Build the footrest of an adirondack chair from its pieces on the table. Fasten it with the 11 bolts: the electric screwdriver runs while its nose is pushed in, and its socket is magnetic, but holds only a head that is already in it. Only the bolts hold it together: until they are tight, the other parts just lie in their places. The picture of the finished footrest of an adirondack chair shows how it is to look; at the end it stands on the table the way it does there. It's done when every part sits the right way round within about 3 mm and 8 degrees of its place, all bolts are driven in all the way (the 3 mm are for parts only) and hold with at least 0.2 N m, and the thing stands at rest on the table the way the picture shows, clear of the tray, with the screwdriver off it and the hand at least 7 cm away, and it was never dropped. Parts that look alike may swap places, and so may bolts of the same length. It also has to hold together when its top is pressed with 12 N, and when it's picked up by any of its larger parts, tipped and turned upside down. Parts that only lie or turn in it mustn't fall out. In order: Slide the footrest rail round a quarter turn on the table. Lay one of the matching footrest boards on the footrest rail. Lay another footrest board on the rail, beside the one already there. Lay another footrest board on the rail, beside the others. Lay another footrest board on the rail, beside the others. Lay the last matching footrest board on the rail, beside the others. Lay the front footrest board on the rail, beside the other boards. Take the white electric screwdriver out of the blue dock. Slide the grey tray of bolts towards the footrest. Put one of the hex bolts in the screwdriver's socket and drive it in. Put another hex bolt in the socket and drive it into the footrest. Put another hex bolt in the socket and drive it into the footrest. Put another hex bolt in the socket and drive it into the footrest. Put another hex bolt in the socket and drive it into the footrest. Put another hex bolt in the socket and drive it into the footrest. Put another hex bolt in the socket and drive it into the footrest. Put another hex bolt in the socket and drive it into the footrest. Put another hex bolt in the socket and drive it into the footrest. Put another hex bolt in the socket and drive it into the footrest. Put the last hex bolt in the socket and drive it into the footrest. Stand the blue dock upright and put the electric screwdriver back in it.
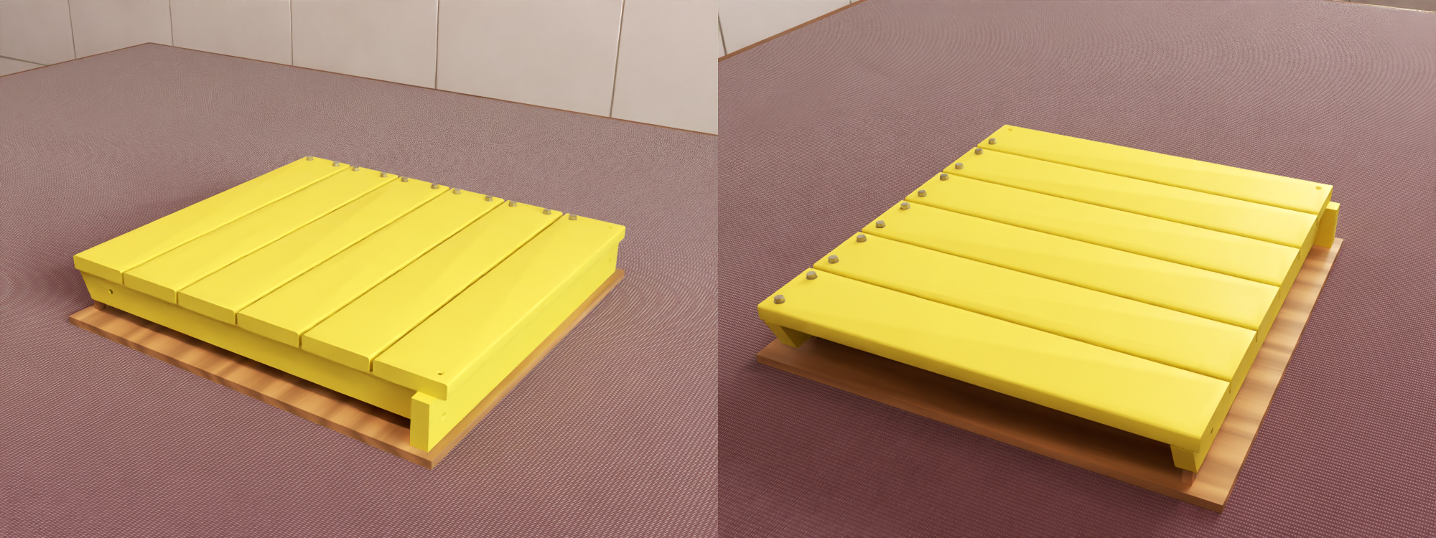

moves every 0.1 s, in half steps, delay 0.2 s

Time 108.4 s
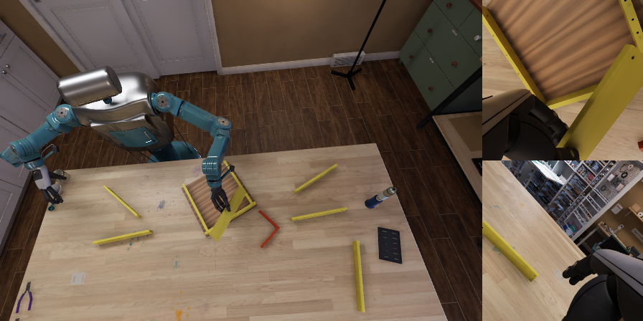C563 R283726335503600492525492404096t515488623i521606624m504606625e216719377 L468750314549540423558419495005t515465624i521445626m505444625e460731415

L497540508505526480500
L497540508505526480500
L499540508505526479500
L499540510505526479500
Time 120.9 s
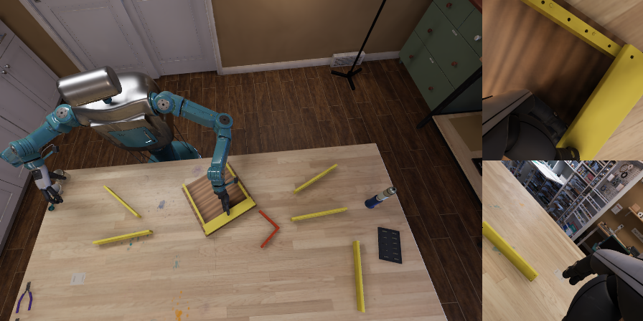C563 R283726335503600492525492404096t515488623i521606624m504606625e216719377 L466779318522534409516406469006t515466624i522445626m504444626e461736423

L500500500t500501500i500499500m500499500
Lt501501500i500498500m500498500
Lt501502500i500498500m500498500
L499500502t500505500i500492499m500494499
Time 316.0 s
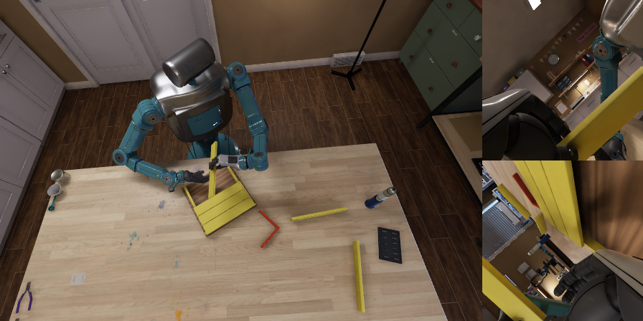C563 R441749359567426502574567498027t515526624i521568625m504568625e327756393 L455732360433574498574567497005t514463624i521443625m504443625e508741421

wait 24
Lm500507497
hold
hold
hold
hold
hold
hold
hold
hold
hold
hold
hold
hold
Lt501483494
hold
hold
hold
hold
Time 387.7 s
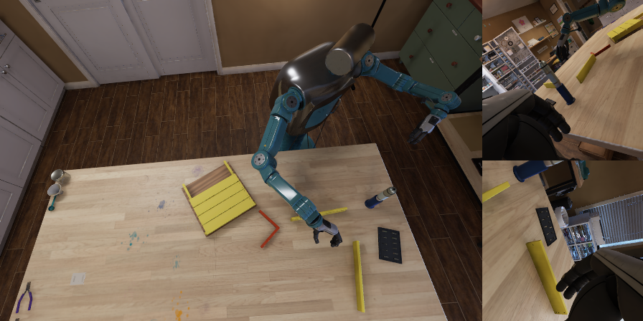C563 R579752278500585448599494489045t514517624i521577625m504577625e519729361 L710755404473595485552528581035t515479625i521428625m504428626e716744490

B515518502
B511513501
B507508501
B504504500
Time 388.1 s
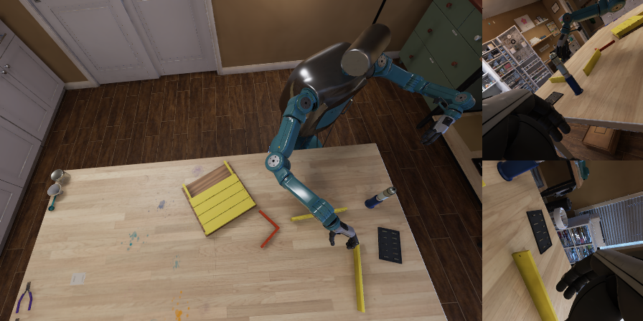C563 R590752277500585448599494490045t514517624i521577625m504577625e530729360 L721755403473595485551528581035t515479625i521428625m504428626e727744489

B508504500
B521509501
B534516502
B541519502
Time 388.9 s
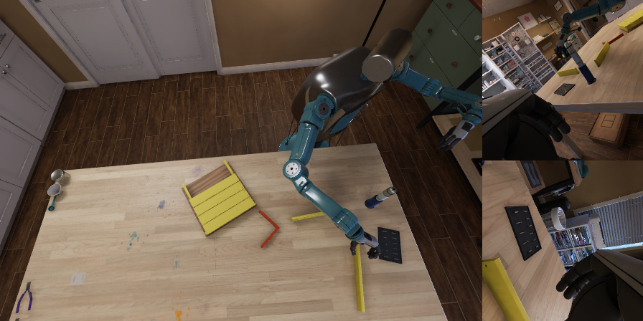C563 R611752265500586448599494490045t514517624i521577625m504577625e551729347 L741755392473595484551528582035t515479625i521428625m504428626e747744478

hold
hold
hold
hold
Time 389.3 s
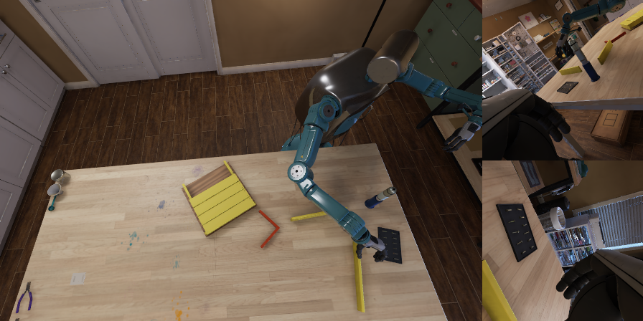C563 R612752265501585448599493490045t514517624i521577625m504577625e551729347 L742755392473595484551528582035t515479625i521428625m504428626e747744478

hold
hold
hold
hold
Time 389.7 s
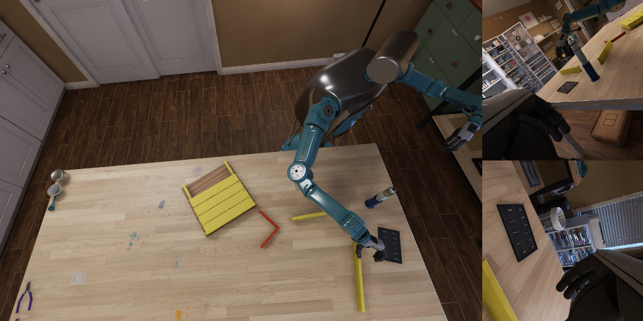C563 R613752265501585448599494490045t514517624i521577625m504577625e551729347 L742755392473595484551528582035t515479625i521428625m504428626e747744478

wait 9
E498500
E484500
E460500
E428500
E398500
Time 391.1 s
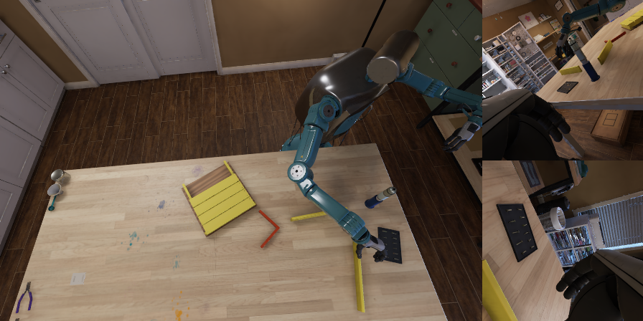C563 R613752265501585448599494490045t514517624i521577625m504577625e551729347 L742755392473595484551528582035t515479625i521428625m504428626e747744478

E372500
E354500
E345500
E345500
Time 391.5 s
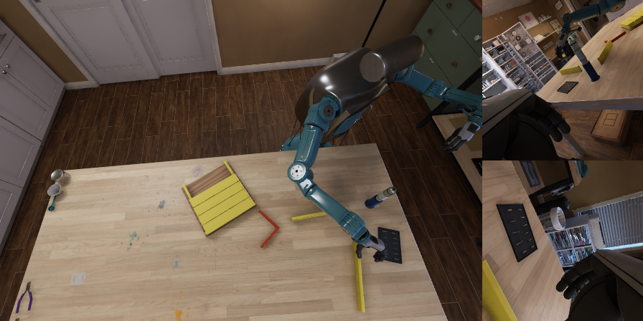C563 R613752265501585448599494490045t514517624i521577625m504577625e551729347 L742755392473595484551528582035t515479625i521428625m504428626e747744478

E354500
E372500
E397500
E429500
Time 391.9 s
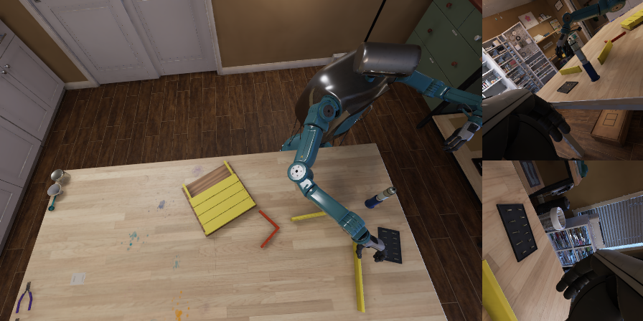C563 R613752265501585448599494490045t514517624i521577625m504577625e551729347 L742755392473595484551528582035t515479625i521428625m504428626e747744478

hold
hold
hold
hold
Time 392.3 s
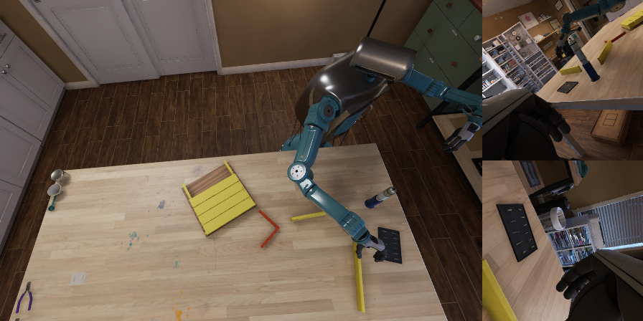C563 R613752265501585448599494490045t514517624i521577625m504577625e551729347 L742755392473595484551528582035t515479625i521428625m504428626e747744478

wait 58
Rt501502500i500499500m500499500
R500506500t501506500i500495500m500495500
R499514503
R499524503500502500500t500504500i500495500m500495500
R499534498t500503500i500495500m500495500
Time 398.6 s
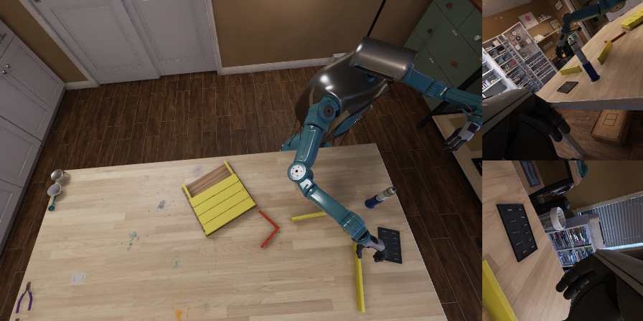C563 R613753265501585448599494490039t515520624i521574625m504574625e551730347 L742755392473595484551528582035t515479625i521428625m504428626e747744478

R500544493500502500500t500501500i500499500m500499500
R499550487t500506499i500496499m500498499
R499548484t501513497i500492498m500496499
R501540483t501517495i500489497m500494498
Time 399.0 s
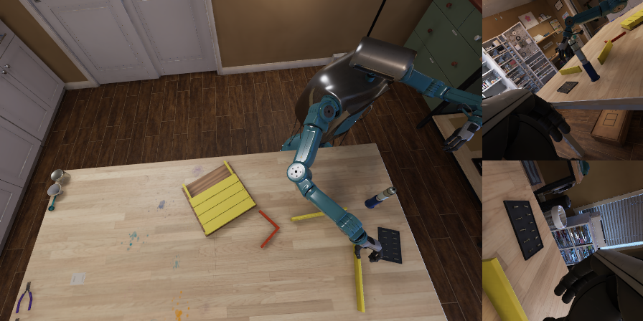C563 R612761264500585448599494489031t515524624i521570625m504570625e552733348 L742755392473595484551528582035t515479625i521428625m504428626e747744478

R500528486t501513497i500491498m500495499
R501518490t499490503i500506502m500503501
R500508496
Rt499488503
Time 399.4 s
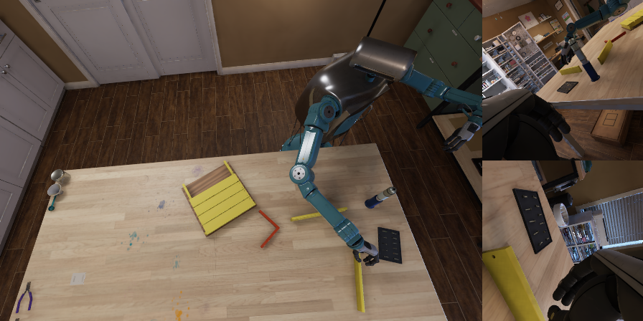C563 R612768261500586448599493489007t517540620i521559623m504564624e555735348 L742755392473595484551528582035t515479625i521428625m504428626e747744478

R500500500
hold
hold
hold
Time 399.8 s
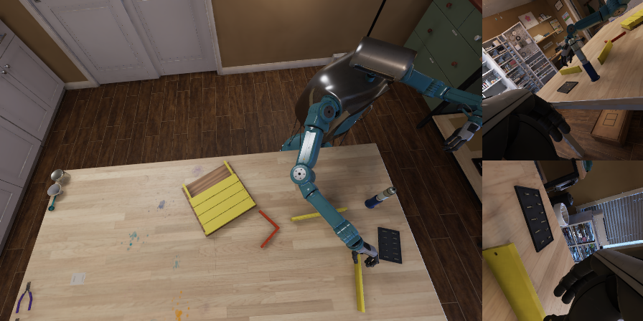C563 R612769260500585448599494489028t515525624i521568625m504569625e555735348 L742755392473595484551528582035t515479625i521428625m504428626e747744478

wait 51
R501502497
R501508494
R502518492
R501526487
R503530482
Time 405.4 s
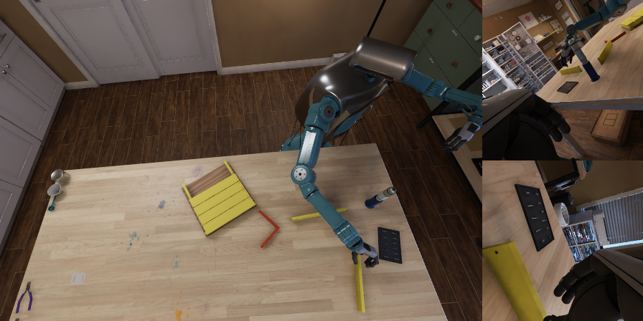C563 R613771259500585448599493489028t515525624i521568625m504569625e556736347 L742755392473595484551528582035t515479625i521428625m504428626e747744478

R503534479
R503534479502500499500
R503528482
R501520487
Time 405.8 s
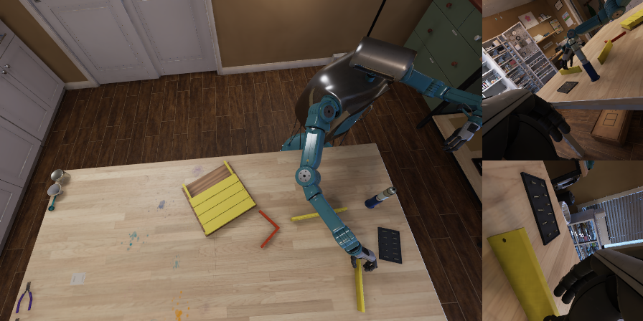C563 R613778255500586449599493489028t515525624i521568625m504569625e563737346 L742755392473595484551528582035t515479625i521428625m504428626e747744478

R500514493
R500508496
hold
hold
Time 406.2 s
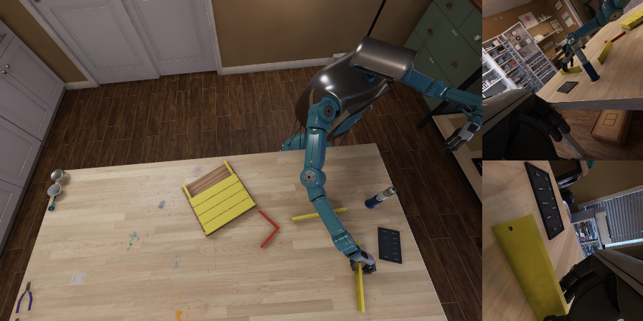C563 R613781253501586449599493489028t515525624i521568625m504569625e567737345 L742755392473595484551528582035t515479625i521428625m504428626e747744478

Rt500503500i500498500m500498500
Rt500506500i500495500m500496500
Rm500495500
Rt500505500i500495500m500495500
Rt500505500i500495500m500495500
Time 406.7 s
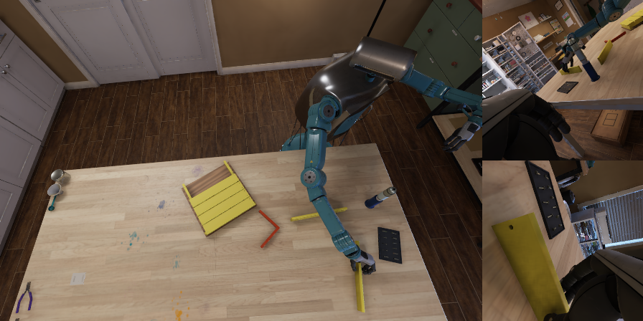C563 R613781253501586449599493489019t515530624i521564625m504565625e567737345 L742755392473595484551528582035t515479625i521428625m504428626e747744478

Rt500504500i500495500m500495500
Rt500505500i500494500m500495500
Rt500505500i500494500m500495500
Rt500500499i500498500m500498500
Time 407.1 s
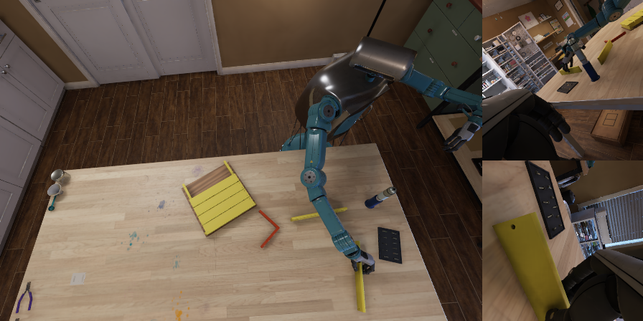C563 R613781253500586449599493489009t515534625i521558626m504559625e567737345 L742755392473595484551528582035t515479625i521428625m504428626e747744478

Rt500507497i500496498m500499499
Rt501515495i500492496m500497498
Rt502520493i499489495m500496497
hold
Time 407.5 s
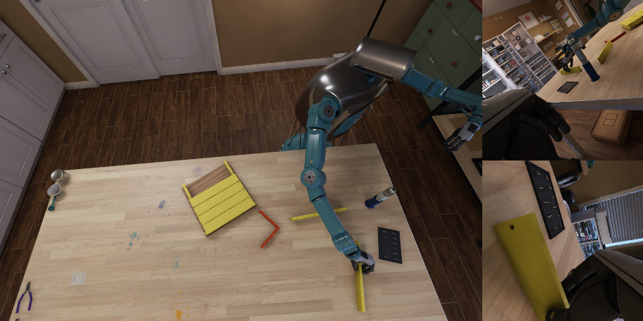C563 R613781253500586449599493489007t515535624i521556625m504558625e567737345 L742755392473595484551528582035t515479625i521428625m504428626e747744478

Ri499488496m500495498
hold
Ri500488495
hold
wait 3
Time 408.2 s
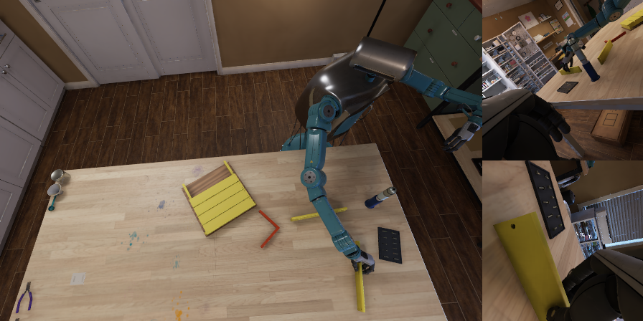C563 R613781253500586449599493489006t515536624i521556625m504558625e567737345 L742755392473595484551528582035t515479625i521428625m504428626e747744478

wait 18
R500496500
R502490499
R502476499
R500464500
R498450501m500494497 L498498501499502498500t501496500i500504501m500503500
R502442503502500499500 L494496499496502498500t501494499i500502500m501503499
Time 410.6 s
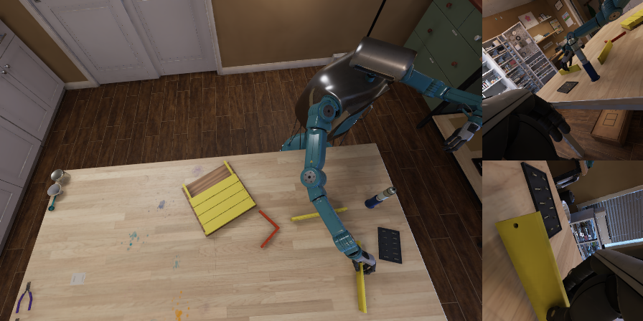C563 R613776253500586449599493489006t515536624i521556625m504558625e566736345 L742755392473595484551528582035t515478625i521428625m504428626e747744478

R512438511505500497500 L490492499492506495500t501488498i500506499m501505499
R518440521512498497500 L483486499490510492500t501483496i500510497m500507498
R528444532520498494500 L474478500485512488500t501488497i500508498m500505499
R538450542526498493500 L467472500479516485500t499508502i500497501m500498501
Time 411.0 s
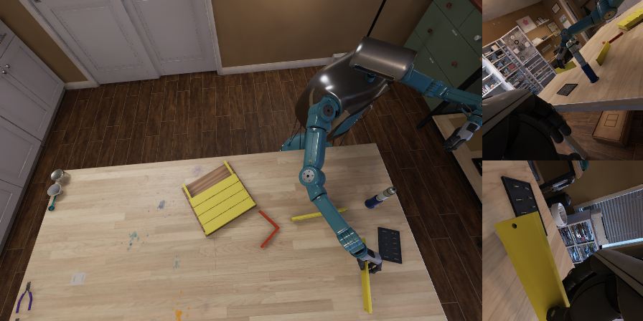C563 R615765256502588453599492489005t515536624i521556625m504557625e564731344 L740753391476595481555529578017t516466623i521435624m504434624e747744478

R547456551531498490500 L464470499476518484500t499513503
R553460557533496489500 L460468497475520483500
R554462558536496489500e519482493 L460468497477522482500
R555462557536496489500 L460468497477522482500
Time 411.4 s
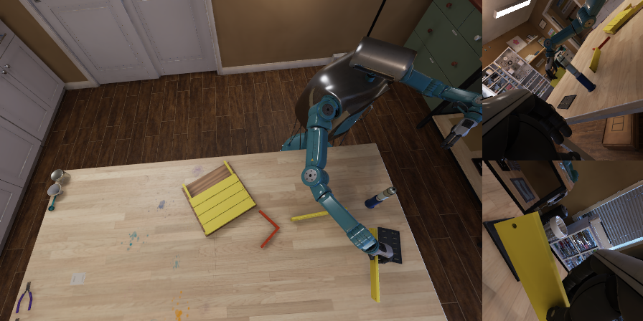C563 R625756267509596472599488489005t515536624i521556625m504557625e567728342 L733747391484593468568534565026t515473624i521433625m504432625e747745479

R554460556536498489500 L461470499475520483500
R554462556536498489500 L461470499475520483500
R553462557536496489500 L463468498475522483500
R552462559536496489500 L465466496475522483500
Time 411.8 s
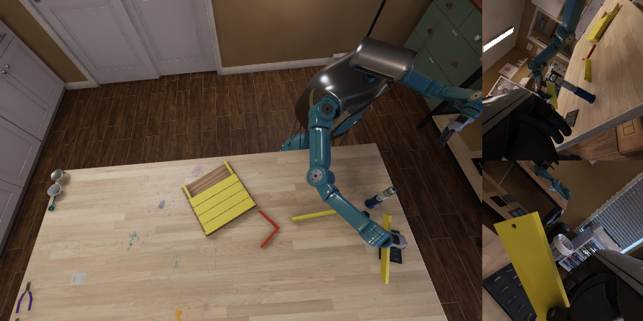C563 R637748280517599498598483487005t515536624i521556625m504557625e573725340 L725740390491588454581534548027t515474624i521432625m504432625e746746478

R553464561536496489500 L463468498475520483500
R555464560535496487500 L462468496475520483500
R553466557536496489500 L462468496475520483500
R548466557537496491500 L463468498477522482500
